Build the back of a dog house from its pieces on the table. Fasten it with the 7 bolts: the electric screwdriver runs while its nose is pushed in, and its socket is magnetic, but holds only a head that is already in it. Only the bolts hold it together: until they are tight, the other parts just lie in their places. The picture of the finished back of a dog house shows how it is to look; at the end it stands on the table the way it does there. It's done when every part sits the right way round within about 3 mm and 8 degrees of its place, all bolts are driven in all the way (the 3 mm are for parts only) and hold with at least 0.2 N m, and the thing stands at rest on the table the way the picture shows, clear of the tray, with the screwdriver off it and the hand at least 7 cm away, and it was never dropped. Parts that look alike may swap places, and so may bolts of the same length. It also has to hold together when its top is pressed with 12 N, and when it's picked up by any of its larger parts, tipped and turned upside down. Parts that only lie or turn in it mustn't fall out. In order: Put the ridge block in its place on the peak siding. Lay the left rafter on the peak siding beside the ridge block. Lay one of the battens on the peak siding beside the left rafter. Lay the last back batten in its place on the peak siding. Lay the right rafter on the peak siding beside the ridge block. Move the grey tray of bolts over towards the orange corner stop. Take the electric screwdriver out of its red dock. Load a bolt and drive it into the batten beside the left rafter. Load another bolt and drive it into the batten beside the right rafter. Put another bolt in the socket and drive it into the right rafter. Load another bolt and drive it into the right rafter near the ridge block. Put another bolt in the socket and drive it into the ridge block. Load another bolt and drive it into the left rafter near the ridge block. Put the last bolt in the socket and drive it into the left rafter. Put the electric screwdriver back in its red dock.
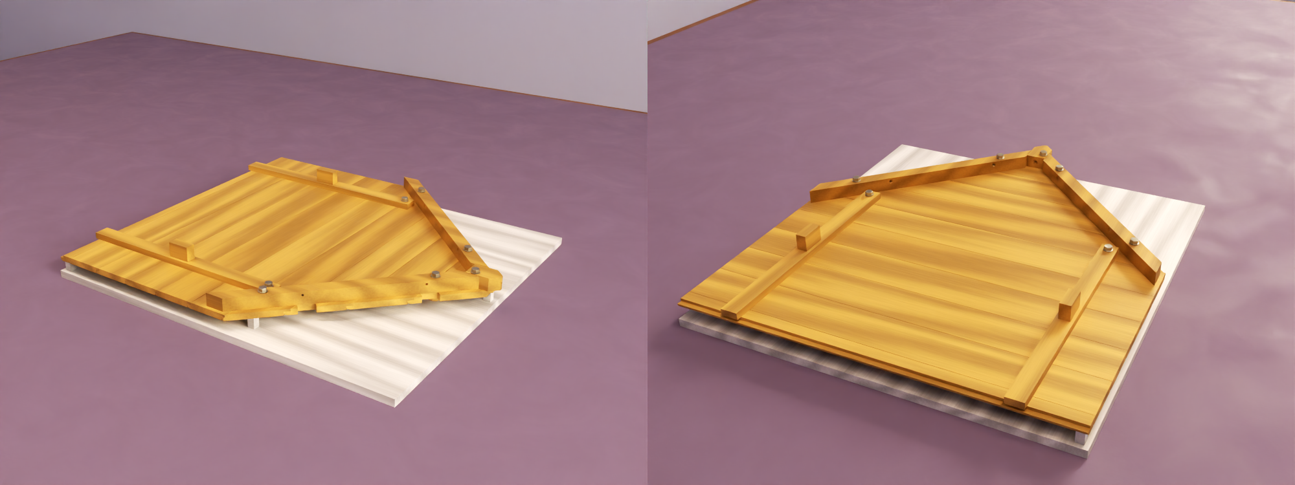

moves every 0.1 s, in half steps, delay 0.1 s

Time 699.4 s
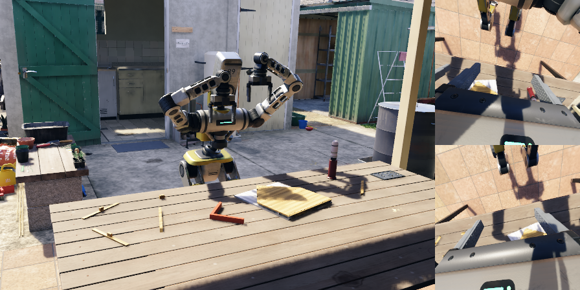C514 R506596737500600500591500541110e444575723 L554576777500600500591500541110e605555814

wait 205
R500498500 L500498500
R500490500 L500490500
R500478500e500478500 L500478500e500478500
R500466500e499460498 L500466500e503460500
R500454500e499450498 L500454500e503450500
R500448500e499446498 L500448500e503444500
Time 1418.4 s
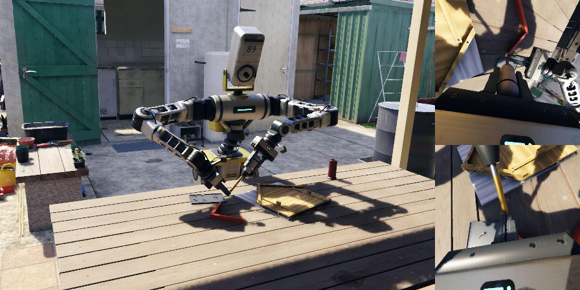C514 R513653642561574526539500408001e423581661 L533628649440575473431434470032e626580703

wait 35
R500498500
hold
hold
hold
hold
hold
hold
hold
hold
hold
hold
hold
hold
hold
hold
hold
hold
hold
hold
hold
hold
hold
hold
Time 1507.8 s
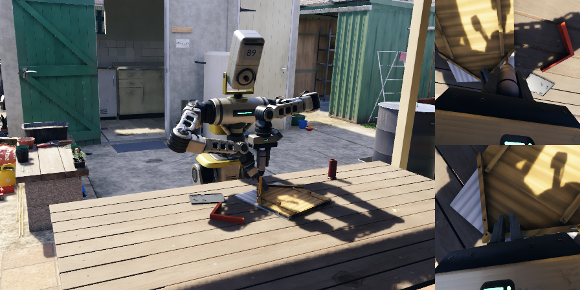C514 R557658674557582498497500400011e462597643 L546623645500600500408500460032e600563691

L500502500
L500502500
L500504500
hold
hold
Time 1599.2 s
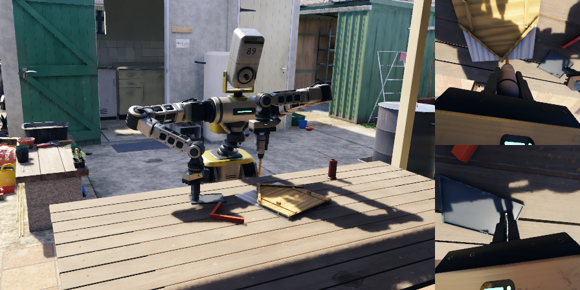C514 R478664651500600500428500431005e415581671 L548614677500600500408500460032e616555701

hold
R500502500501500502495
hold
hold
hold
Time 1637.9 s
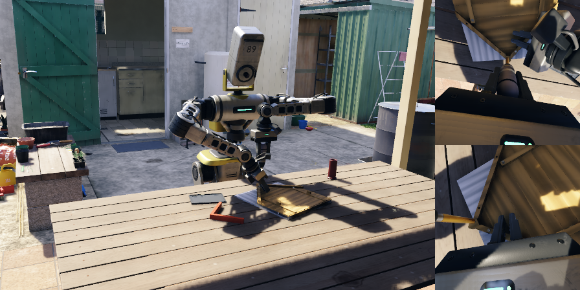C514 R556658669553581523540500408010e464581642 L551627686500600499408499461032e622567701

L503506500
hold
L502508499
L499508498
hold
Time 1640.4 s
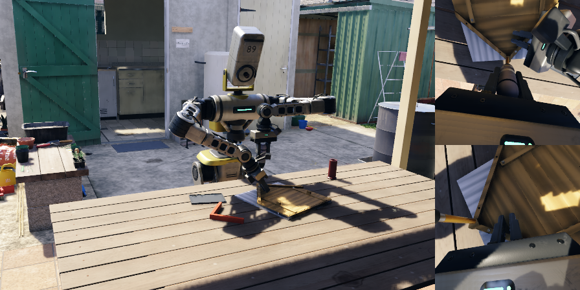C514 R556658669553581523540500408010e464581642 L551628686500600499408500460032e622567701

hold
hold
hold
L500508500
hold
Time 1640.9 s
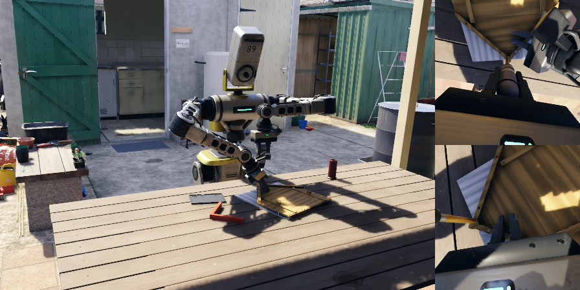C514 R556658669553581523540500408010e464581642 L551628686500600499408499460032e622568701

hold
L501508502
L501510502
L500508500
hold
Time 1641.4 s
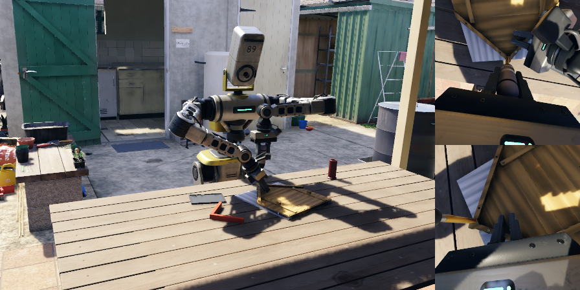C514 R556658669553581523540500408010e464581642 L551628686500600499408499460032e622568701

L502508499
hold
L500508500
hold
hold
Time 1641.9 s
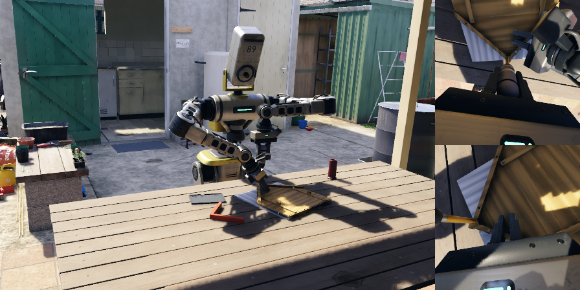C514 R556658669553581523540500408010e464581642 L551628686500600499408500460032e622568701

hold
hold
hold
hold
hold
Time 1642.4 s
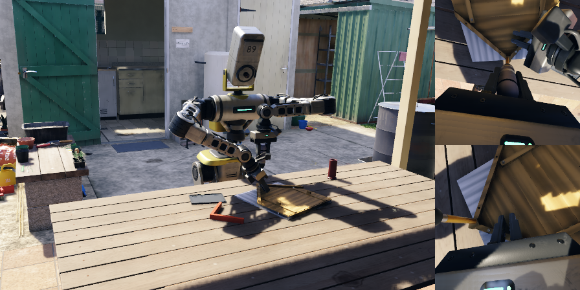C514 R556658669553581523540500408010e464581642 L551628686500600499408500461032e622568701

hold
hold
hold
hold
hold
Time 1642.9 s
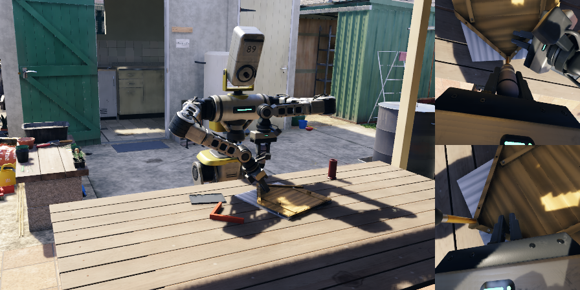C514 R556658669553581523540500408010e464581642 L551628686500600499409500460032e622568701

L500508500
hold
hold
L499508498
hold
hold
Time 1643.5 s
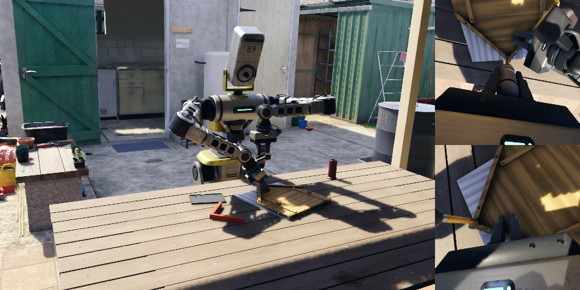C514 R556658669553581523540500408010e464581642 L551628685500600500408500460032e621568701

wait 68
L502504499
L502498499
L502490499
L500478500
R500502500 L500460503
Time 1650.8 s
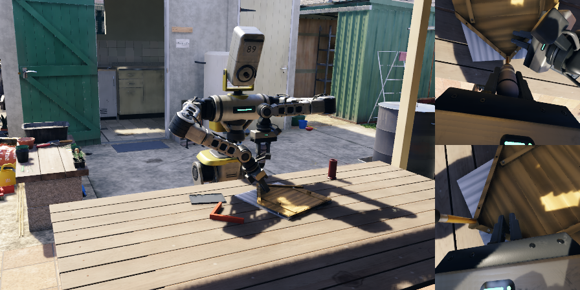C514 R556658669553581523540500408011e464581642 L551627685500600500408500461032e622567701

R497494500500500503500 L498450504e497466507
R493482500498500504500e497480500 L500450503
R479474498496502505500 L500460503
R459474495497502510500 L500472500
R439478490495502513504 L499484498
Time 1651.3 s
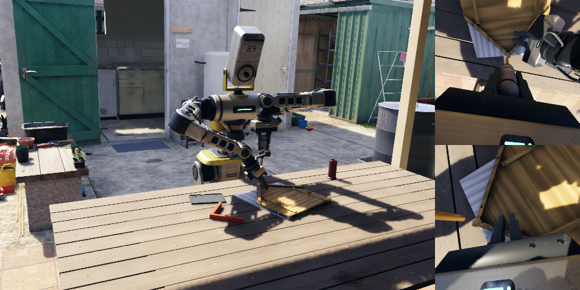C514 R554655669551583522539500408011e463577642 L551616686500600500408499461032e621560703

R419482486491502519500e446462517
R406486488492502520497
R398486491492500520500
R395490494492500520500
R396496495494502519500e415506543
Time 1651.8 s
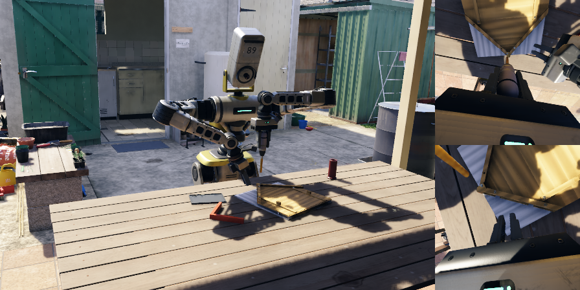C514 R531649666538591515538500407012e445570647 L551614686500600500408500461032e621560703

R397500492494502519500e414522551
R397506490492502520500
R398512491492502520500e425532563
R397512492492502520500
R395516491493502522500
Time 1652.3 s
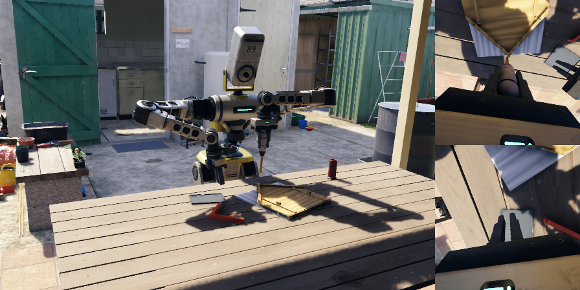C514 R503650664521597508536500407012e422574662 L551614686500600500408500461032e621559703

R399518488493502522500
R411522489493502522500
R433526491496502518500
R457524494496500512500
R479518498497500507500
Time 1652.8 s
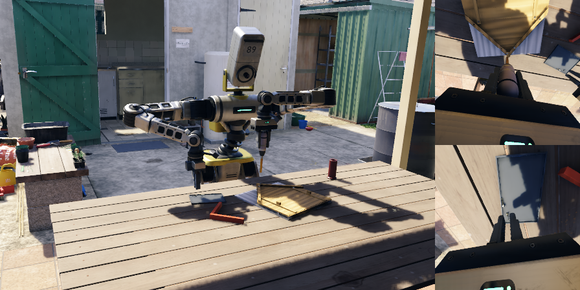C514 R478655661504600502534500406012e409580679 L551614686500600500408500461032e621559703

R490512500
hold
hold
hold
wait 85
R503502500
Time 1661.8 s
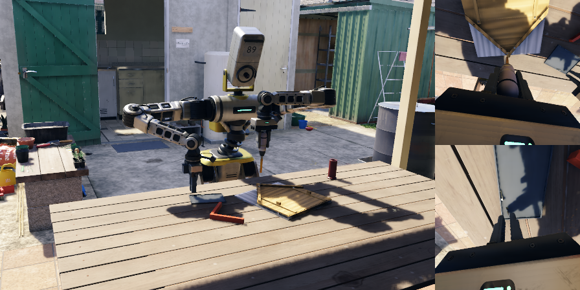C514 R475658661501600501534500406012e409580680 L551614686500600500408500461032e621559703

R506508501
R508514501
R508516501
R506516501
R504516499498500501500
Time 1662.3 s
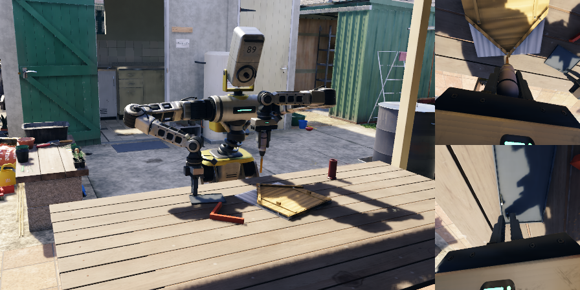C514 R477661661500600501534500406012e411580677 L551614686500600500408500461032e621559703

R502512499
R500506500
R500502497e500506503
R501500492
R502500486
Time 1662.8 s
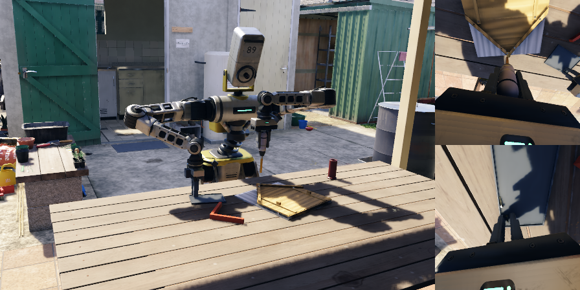C514 R477663661500600500534500406012e412581675 L551614686500600500408500461032e621560703

R503502483
R502502486
R502500486
R502500486
R502502489
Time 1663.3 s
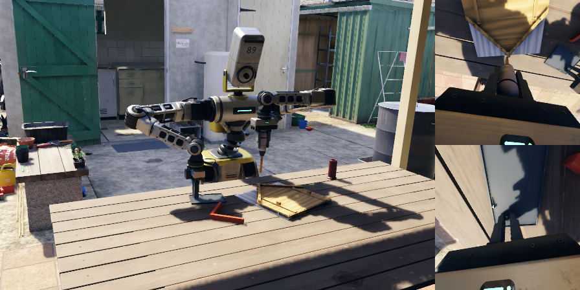C514 R478663657500600500533500406012e413581673 L551614686500600500408500461032e621560703

R500502493
R499502496
R499498496
R499492498
R497486500500508500500
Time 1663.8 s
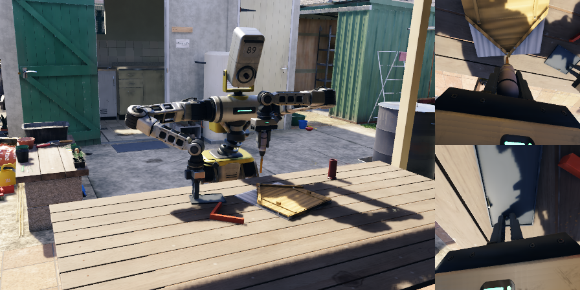C514 R478662655500600500534500406012e413580673 L551614686500600500408500461032e621560703

R494480502500520500500
R494480502500526500500
R492484503500526500500
R494490502500518500500
R497496500500508500500
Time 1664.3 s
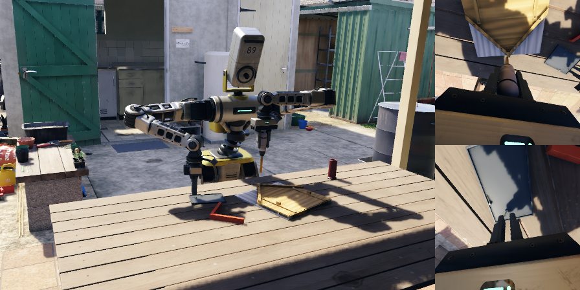C514 R476658656500600500514500401012e411580677 L551614686500600500408500461032e621560703

hold
hold
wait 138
R498500501500502500500
R498500501501508504500
R500502503501518509500
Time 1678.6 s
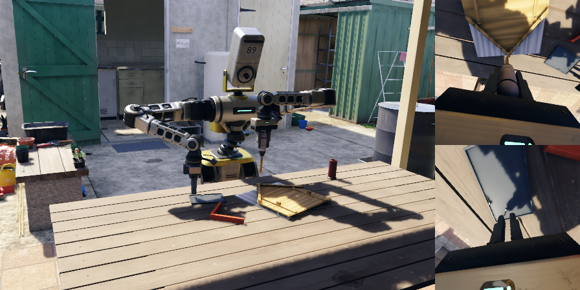C514 R476657656500600500513500401012e411580677 L551614686500600500408500461032e621560703

R500504503503532515500
R497506502504542519500
R498508504502546520500
R499508506502544520500
R499508506503534518500
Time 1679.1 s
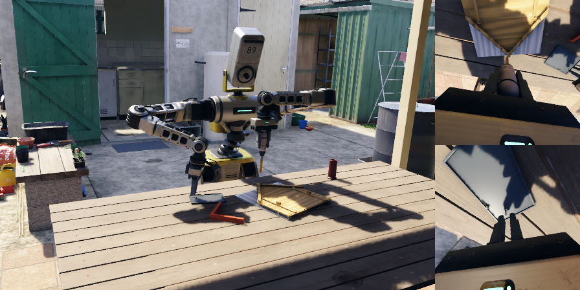C514 R476659657484599506477502403012e419580666 L551614686500600500408500461032e621560703

R500510503501524512500
R498514501499512506500
R497514500500504503500
R500510500
R503506500
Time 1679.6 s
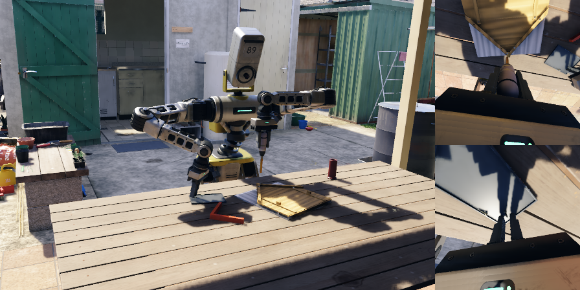C514 R475662657477597509462500408012e422581663 L551614686500600500408500461032e621560703

hold
R500502500502500499495
hold
hold
hold
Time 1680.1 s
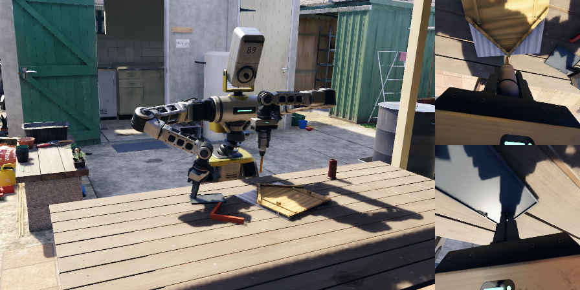C514 R475663657478597510462501408004e422581662 L551614686500600500408500461032e621560703

hold
R504498499
R506498498499500498500
R508500497497500495500
R506502498495500489500
R503502500492500481500
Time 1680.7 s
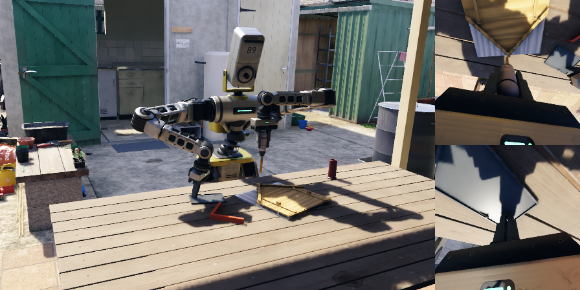C514 R477663657480597509462500408004e422581662 L551614686500600500408500461032e621560703

R503502500489500474500
R503504500490500475500
R502504499492500481500
R500504500
R498504501
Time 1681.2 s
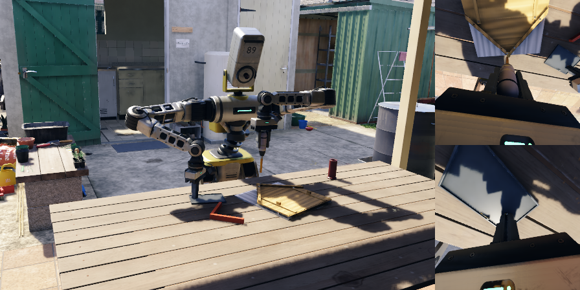C514 R477664657499600500462500408004e413582673 L551614686500600500408500461032e621560703

hold
R498504501500500500495
hold
hold
hold
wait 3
